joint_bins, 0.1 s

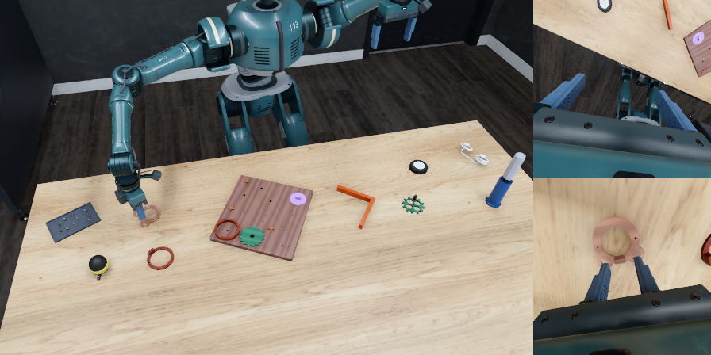R joints 82 77 -101 65 -84 73 -116, 411 -611 40, 0 0 -100, 97 23 0, 38. L joints 136 44 -100 86 123 -114 47, 413 246 447, 0 0 -100, 0 -100 0, 110. Torso joints 338. Base. Camera 1339 -556 1044, -64 27 -72, 39 92 -1

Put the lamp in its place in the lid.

132 126 116 127 133 121 127 88 128 129 128 129 128 129 128 255 129 128 128 128
